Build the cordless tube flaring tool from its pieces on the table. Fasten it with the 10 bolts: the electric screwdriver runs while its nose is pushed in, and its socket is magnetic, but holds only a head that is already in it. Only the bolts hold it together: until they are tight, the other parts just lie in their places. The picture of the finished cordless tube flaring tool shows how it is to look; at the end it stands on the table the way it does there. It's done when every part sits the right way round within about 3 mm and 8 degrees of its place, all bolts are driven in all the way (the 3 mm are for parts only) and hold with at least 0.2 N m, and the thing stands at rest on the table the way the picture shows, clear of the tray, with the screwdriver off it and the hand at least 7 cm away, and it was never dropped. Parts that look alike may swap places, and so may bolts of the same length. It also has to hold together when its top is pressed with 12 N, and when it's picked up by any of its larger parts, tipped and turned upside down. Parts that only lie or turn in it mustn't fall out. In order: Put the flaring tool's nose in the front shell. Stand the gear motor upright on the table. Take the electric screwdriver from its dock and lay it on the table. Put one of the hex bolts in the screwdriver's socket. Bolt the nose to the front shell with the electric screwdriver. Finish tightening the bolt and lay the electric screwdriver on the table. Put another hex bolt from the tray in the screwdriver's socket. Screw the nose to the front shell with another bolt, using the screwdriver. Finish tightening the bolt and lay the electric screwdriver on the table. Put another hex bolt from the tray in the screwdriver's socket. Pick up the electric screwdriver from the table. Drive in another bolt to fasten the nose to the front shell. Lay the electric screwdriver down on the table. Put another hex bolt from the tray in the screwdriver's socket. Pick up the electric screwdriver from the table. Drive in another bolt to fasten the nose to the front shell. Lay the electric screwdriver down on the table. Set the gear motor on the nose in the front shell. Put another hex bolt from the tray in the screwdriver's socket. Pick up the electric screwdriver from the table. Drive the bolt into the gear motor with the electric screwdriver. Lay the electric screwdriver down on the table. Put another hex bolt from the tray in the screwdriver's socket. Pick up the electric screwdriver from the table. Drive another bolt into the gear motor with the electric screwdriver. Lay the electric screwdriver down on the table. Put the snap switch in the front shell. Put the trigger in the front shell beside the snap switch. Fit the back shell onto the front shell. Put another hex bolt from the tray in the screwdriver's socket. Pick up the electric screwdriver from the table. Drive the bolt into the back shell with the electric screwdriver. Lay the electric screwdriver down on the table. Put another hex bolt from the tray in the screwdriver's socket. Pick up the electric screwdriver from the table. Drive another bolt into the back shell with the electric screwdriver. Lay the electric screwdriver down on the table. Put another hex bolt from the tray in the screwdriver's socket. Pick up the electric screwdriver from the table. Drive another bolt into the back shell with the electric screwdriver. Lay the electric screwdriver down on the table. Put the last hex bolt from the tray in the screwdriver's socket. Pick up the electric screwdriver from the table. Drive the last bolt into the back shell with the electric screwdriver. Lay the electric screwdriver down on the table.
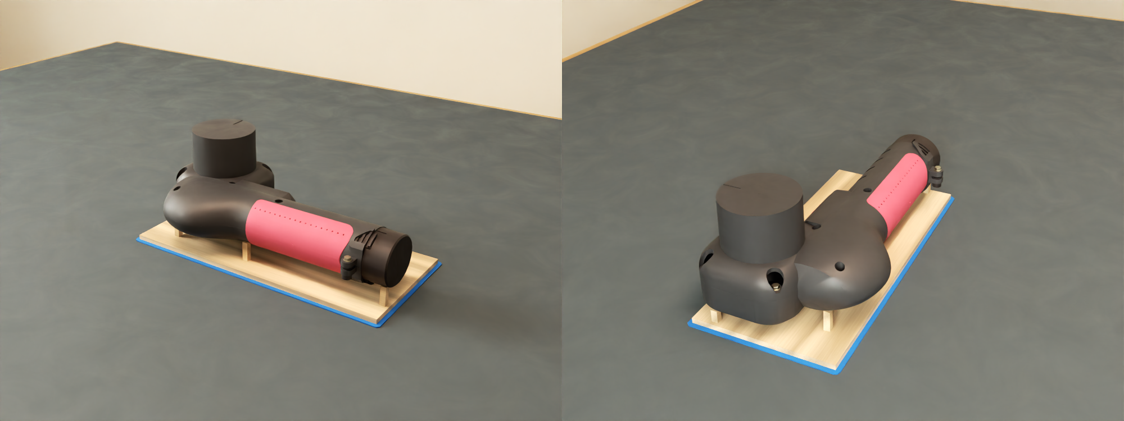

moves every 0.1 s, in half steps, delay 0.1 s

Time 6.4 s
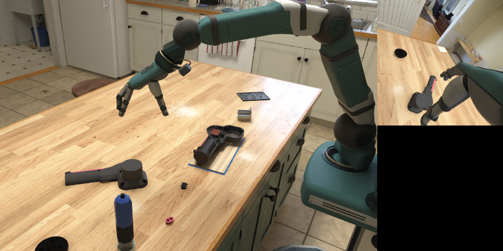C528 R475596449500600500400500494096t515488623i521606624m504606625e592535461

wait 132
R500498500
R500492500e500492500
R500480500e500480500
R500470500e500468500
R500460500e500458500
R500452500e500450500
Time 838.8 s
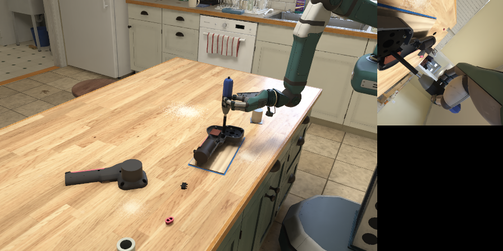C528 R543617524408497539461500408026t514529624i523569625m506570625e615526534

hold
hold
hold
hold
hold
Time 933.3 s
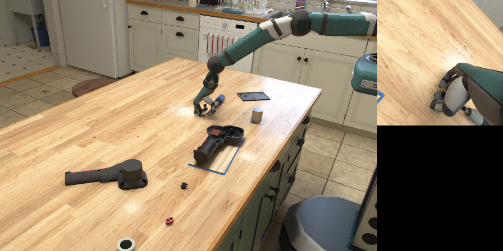C528 R528660572537590475419544538007t517530607i518559607m507545569e609554566

R500500500i499502501
R498494502m500500502
R498486504i500502500
R498486502
Ri500499500m500499501
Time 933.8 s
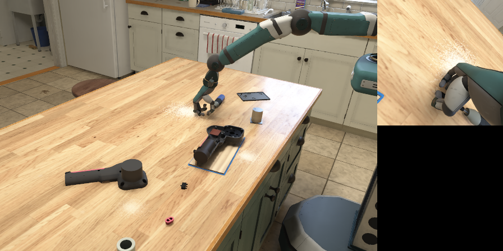C528 R528658573537590475419544538005t517533607i518562608m507545572e609552566

R500498500i500499500
Rm500499501
Rm500500501
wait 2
R502490504
R505472512
R511456531502500504500
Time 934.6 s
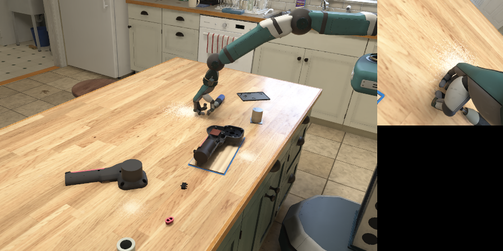C528 R528657573537590475419544538004t517533607i518561608m507544574e609552566

R523450554505500514500
R534456573510496525500
R542468586513494531500
R546480590519492532500
R544484592521492532500
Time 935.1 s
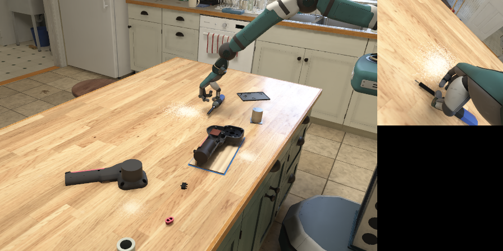C528 R534647588523596482412528539004t517533607i518561608m507544574e614531573

R541486586521494530500
R534492569518496524500
R525500552513498515500
R517510538507502507500
R510512525
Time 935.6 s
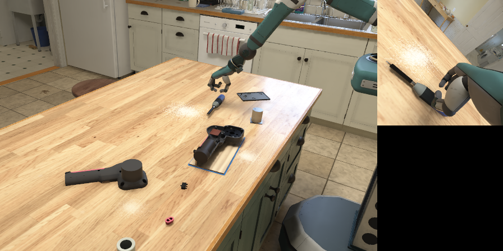C528 R543644608500600500407500538004t517533607i518561608m507544574e621522582

R505508512
hold
R500500502
hold
hold
